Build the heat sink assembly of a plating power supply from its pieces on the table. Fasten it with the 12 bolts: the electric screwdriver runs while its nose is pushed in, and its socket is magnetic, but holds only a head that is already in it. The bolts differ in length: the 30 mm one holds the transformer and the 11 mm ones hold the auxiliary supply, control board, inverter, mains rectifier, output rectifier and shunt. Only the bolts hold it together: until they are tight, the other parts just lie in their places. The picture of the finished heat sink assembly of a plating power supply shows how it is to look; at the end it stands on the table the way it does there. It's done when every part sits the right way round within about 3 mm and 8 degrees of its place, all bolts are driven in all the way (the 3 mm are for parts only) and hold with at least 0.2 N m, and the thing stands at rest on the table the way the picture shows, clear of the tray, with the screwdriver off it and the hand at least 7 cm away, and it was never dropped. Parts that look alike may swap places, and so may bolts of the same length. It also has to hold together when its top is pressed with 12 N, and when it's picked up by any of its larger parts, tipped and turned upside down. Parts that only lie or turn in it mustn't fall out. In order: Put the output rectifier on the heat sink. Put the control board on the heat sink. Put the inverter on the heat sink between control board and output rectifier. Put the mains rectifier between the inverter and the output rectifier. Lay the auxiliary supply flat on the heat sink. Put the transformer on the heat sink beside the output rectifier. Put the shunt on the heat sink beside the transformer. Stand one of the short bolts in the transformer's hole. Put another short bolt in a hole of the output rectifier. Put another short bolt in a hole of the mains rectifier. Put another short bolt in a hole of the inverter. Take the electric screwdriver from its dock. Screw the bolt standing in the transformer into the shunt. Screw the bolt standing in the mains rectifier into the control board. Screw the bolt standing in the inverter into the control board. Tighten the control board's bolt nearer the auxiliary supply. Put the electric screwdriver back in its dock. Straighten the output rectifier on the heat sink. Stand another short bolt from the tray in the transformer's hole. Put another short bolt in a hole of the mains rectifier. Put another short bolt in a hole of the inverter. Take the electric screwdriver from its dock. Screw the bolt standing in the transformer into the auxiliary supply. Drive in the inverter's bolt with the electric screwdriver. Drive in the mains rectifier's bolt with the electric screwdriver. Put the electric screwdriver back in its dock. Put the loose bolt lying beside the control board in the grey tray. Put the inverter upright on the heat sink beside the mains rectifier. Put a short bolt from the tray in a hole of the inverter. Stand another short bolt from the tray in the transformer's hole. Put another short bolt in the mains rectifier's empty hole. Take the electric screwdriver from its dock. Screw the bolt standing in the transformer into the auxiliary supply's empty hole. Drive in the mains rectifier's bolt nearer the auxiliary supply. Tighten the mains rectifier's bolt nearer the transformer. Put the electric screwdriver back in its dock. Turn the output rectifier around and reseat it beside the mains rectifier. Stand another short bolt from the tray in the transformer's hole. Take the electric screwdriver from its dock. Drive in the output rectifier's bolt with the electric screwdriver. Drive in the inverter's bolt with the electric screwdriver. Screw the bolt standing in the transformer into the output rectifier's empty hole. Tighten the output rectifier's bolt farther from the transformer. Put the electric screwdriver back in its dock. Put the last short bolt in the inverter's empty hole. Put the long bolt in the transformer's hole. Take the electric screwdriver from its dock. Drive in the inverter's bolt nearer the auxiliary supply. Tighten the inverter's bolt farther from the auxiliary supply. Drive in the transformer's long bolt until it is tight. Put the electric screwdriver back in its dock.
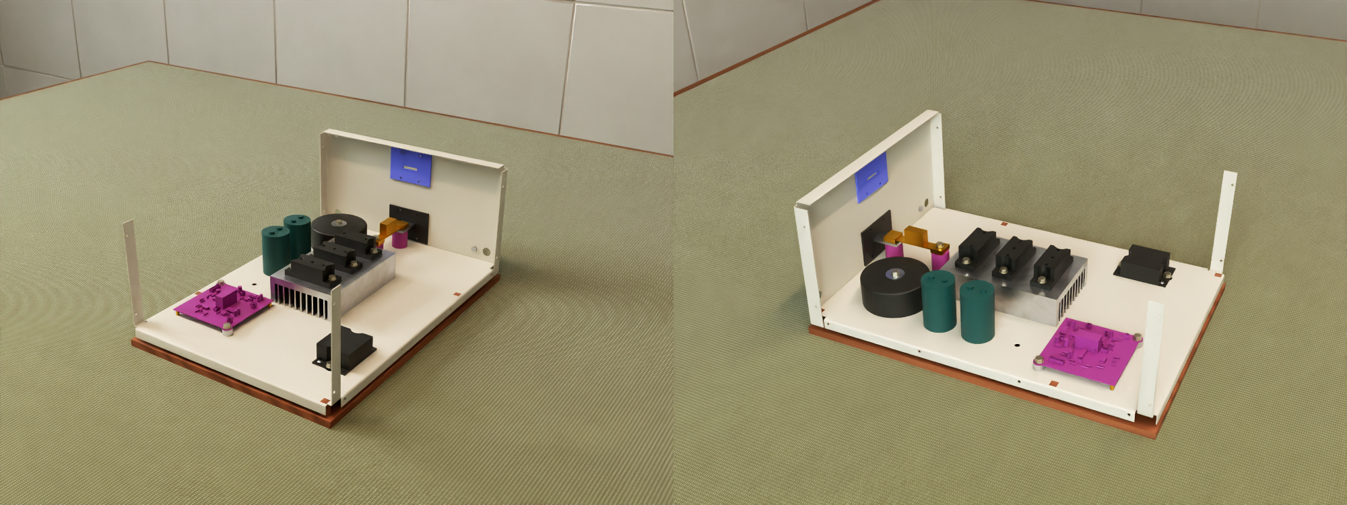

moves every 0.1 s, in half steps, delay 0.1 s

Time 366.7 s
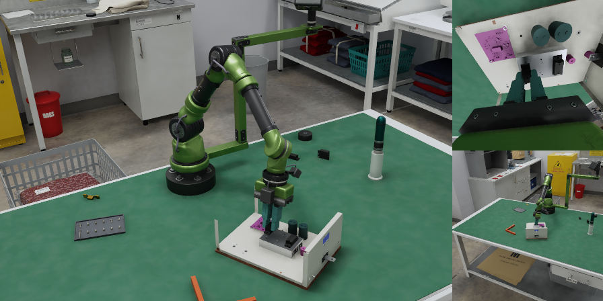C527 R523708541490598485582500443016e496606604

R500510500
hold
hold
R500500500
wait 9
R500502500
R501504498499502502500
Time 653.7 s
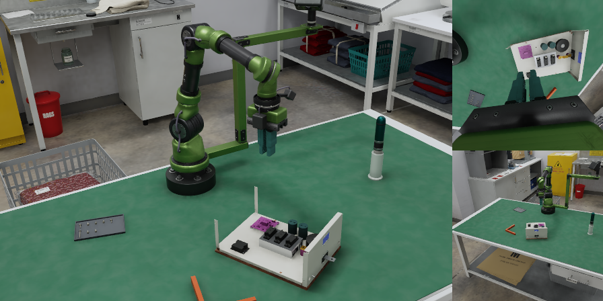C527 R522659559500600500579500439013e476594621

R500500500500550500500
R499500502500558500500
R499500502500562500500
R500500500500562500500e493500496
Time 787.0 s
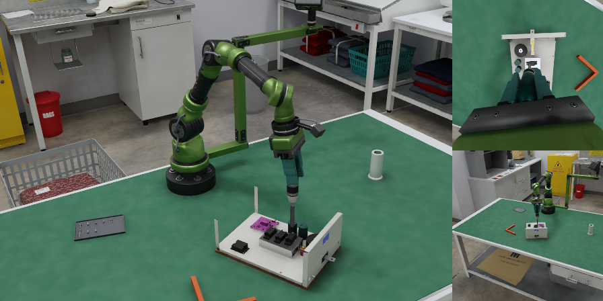C527 R539666535517598492456501410031e491603606

R501498502
hold
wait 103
R500498500500502500500
R501498502499504502500
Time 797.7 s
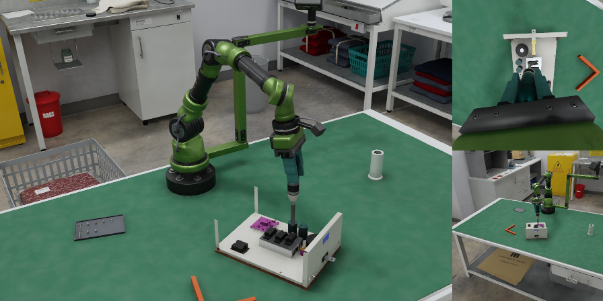C527 R540666535517598493456501410031e491603607

R499498504499510502500
R494500507500518500500
R489500509500524500500
R488498511500528500500
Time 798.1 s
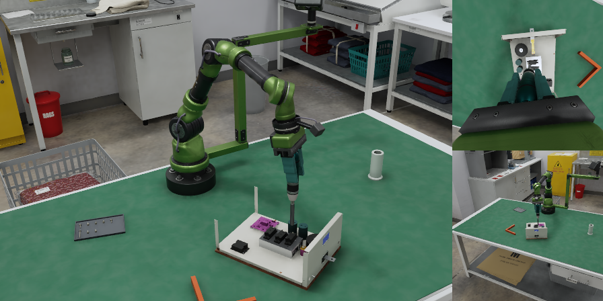C527 R539666536516598491449500414031e491602608

R486498511500530500500
R484498510500532500500
R484498510500532500500
R484498510500530500500
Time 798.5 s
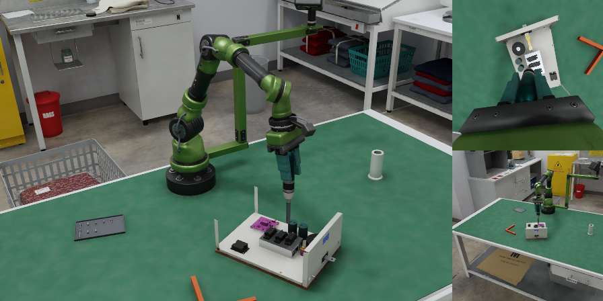C527 R537666538513598488432500427031e489600612

R488500511500526500500
R491498508500518500500
R494498505500512500500
hold
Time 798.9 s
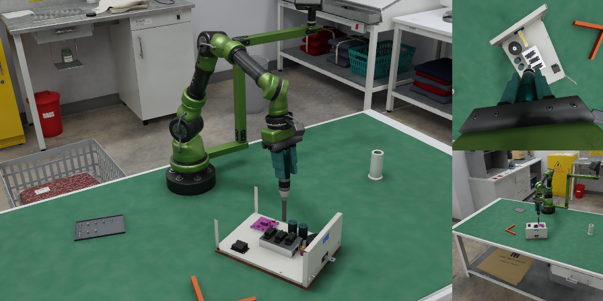C527 R534666540511598486419501441031e487599615

R499498502
hold
R500498500
hold
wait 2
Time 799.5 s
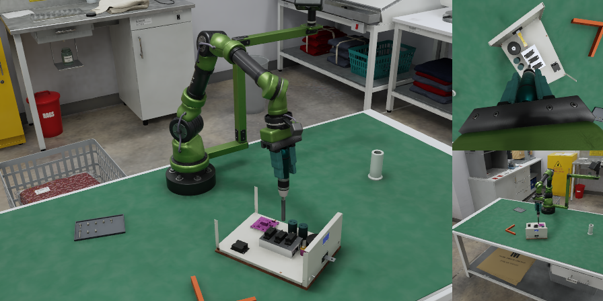C527 R533666540511598485418501443031e487598615

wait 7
R501504498
R503510497
R504520493
R505526491
R505522491
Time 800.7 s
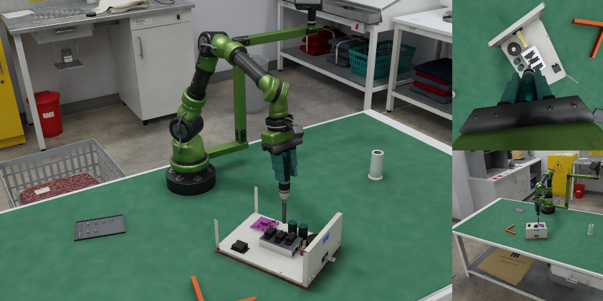C527 R534668540511598485418501443031e488599614

R504514495
R501506498
R500502500
hold
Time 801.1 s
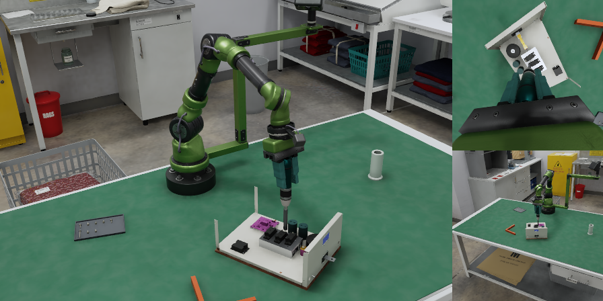C527 R535672538511598485418500443031e490600613

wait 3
R501498502
hold
hold
R499498502
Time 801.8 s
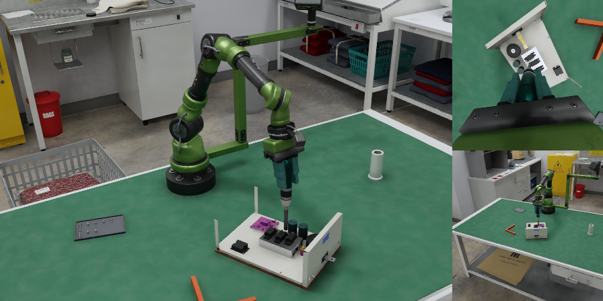C527 R535672539511598485418501443031e490600613

hold
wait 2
R500500500
R501504498
R500506500
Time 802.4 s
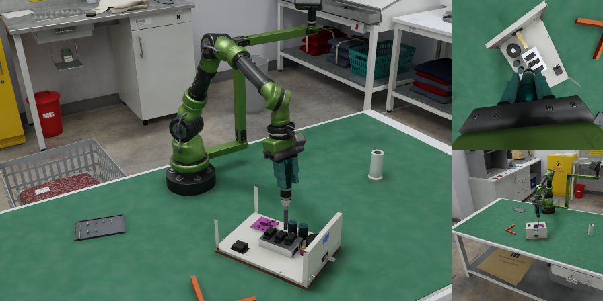C527 R535673539511598485418501443031e490600613

R500506500
R500506500
R500506500
R498506499
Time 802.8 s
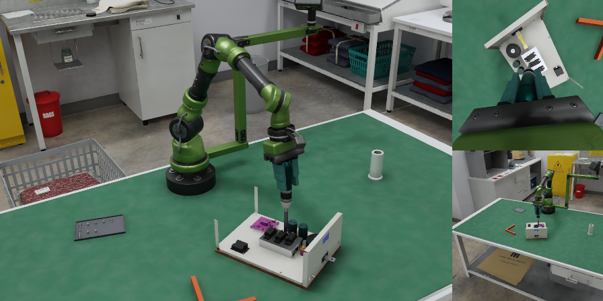C527 R535674539511598485418501443031e490600613

R500504500
hold
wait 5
R498506501
R498508501
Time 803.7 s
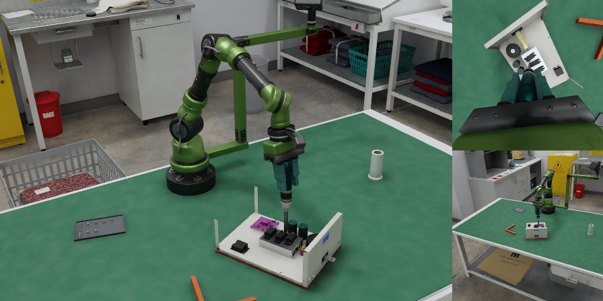C527 R535674539511598485418501443031e490600613

hold
R498508499
hold
hold
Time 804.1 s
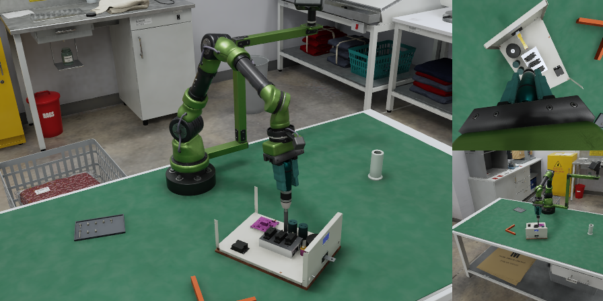C527 R535674539511598485418501443031e490600613

R499508502
hold
R499506502
R498504499
R498504499
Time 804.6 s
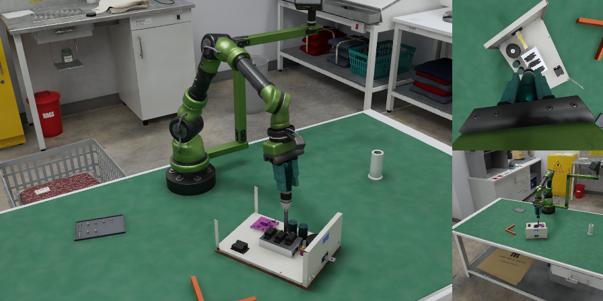C527 R535674539511598485418501443031e490600613

hold
hold
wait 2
R498504501
R497504503
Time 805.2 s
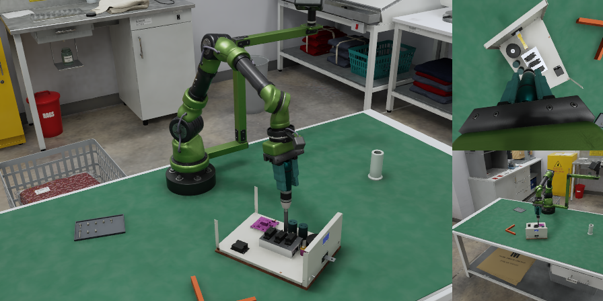C527 R535674539511598485418501443031e490600613

R495504503
R498504499501500502500
R499502496
hold
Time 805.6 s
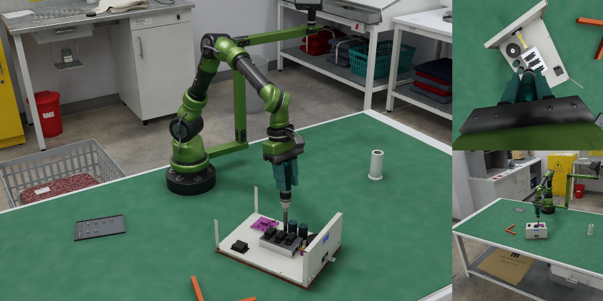C527 R535674539511598486418501443031e490600613

R501502498
hold
R504500501
R503500503
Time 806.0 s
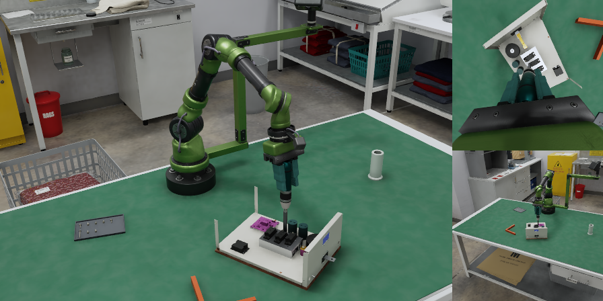C527 R535674538510598486418500443031e491601613

hold
R499500504
hold
R498498499
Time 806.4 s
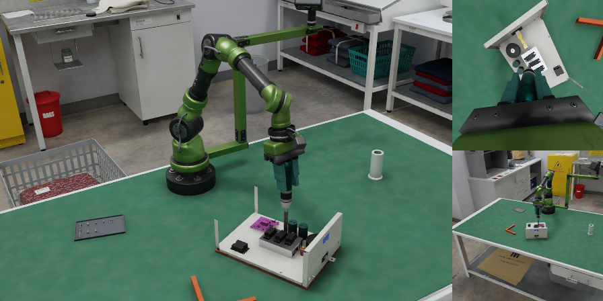C527 R535674539511598485418500443031e491600613

hold
R499498498
hold
hold
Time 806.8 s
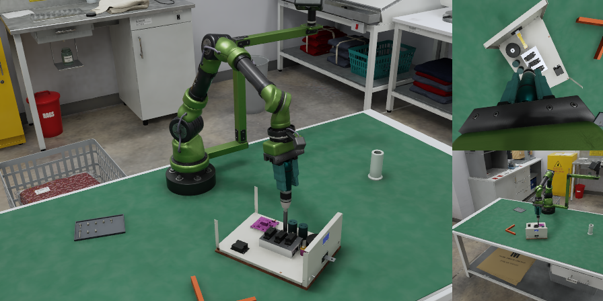C527 R535674539510598486418501443031e491600613

R500500500
hold
hold
hold
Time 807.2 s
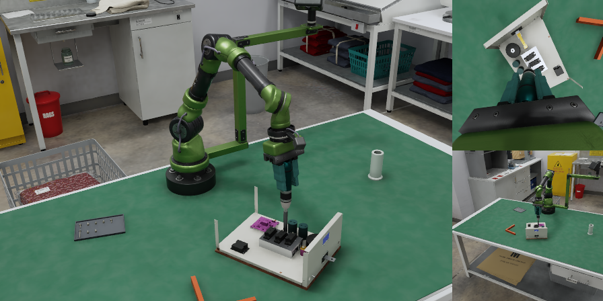C527 R535674539511598486418501443031e491600613

R498500499500490500500
R500500500500474500500
R500502500500464500500
R501502504498462501500
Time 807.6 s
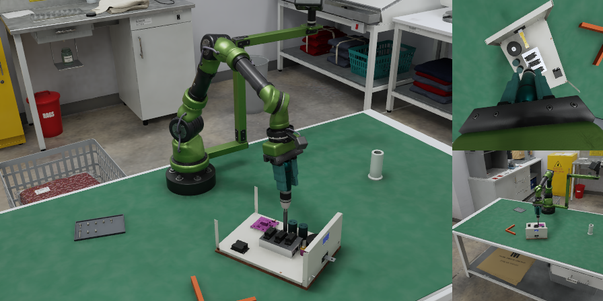C527 R535674539513598487425501433031e490600612

R501500504498462501500
R498500499500462500500
R500500500502462501500
R501500502500460500500
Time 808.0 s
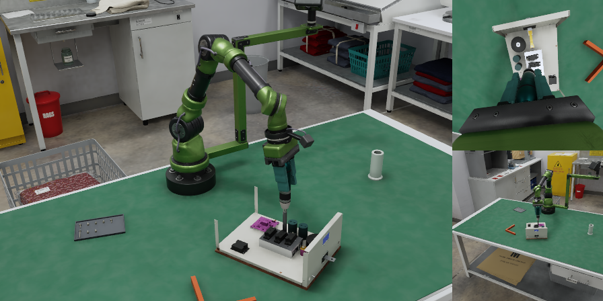C527 R535675539515598491447501415031e488600611

R501500504498460499500
R501500502500462500500
R501500502500462500500
R501500502500462500500
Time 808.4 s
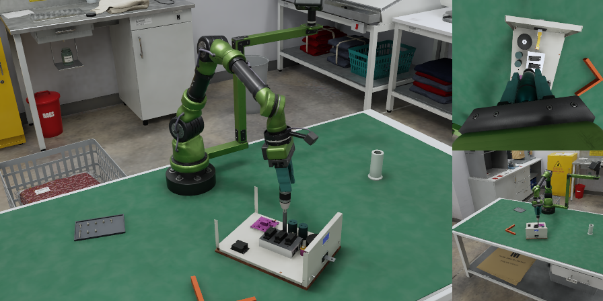C527 R535675540517598496474500403031e488600609

R501500502500462500500
R501502502500462500500
R499502502501472498500
R500502500501486498500
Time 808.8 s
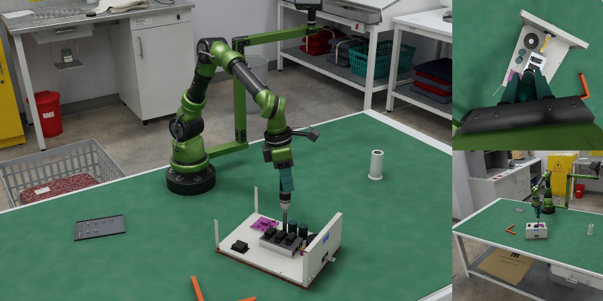C527 R535675541517598501501500400031e487601607

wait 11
R500500500
R500498500
R499494502
R499490502
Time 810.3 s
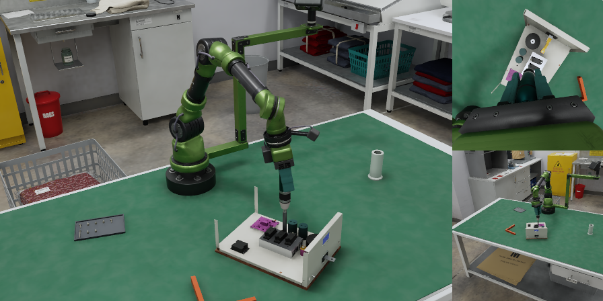C527 R535675541518598501505500400031e487601606

R502484501
R502478499
R502476499500502500500
R500480500
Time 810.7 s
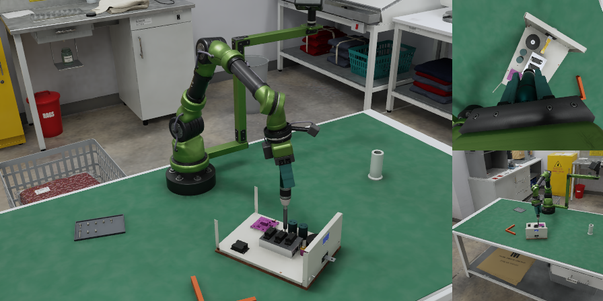C527 R535671541518598501505500400031e487601606

R498484499500506500500
R496488499500512500500
R494488498500518500500
R494488498500522500500
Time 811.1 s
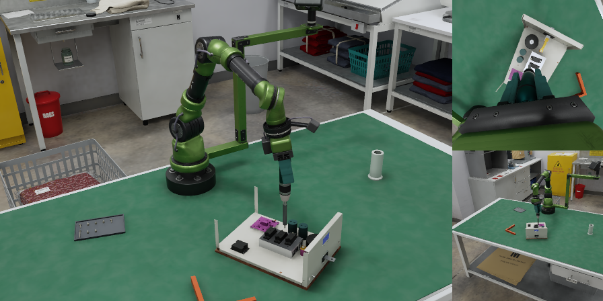C527 R535668541518598500498501400031e486601607

R494490500500522500500
R494492500500520500500
R496492501500516500500
R498494499500510500500
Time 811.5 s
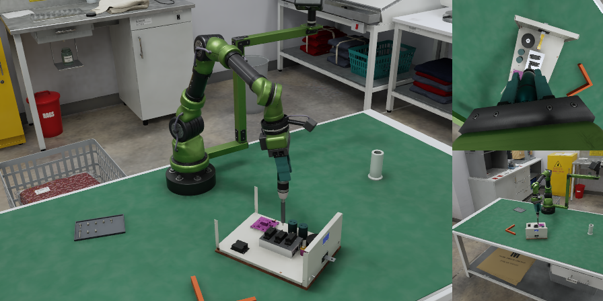C527 R534667541518598498483501402031e485600609

hold
hold
hold
hold
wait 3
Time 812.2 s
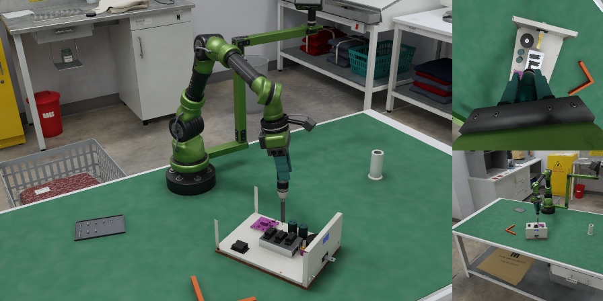C527 R534666541518598497480501402031e485599609

hold
hold
hold
hold
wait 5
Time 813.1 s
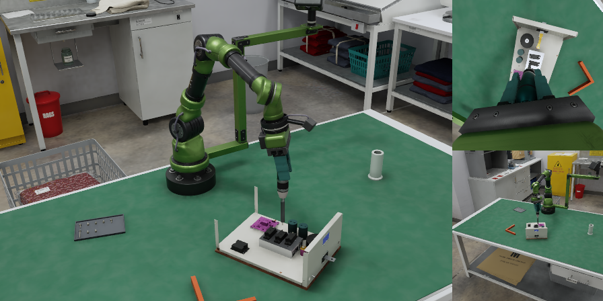C527 R534666541518598497480501402031e485599609

hold
hold
hold
hold
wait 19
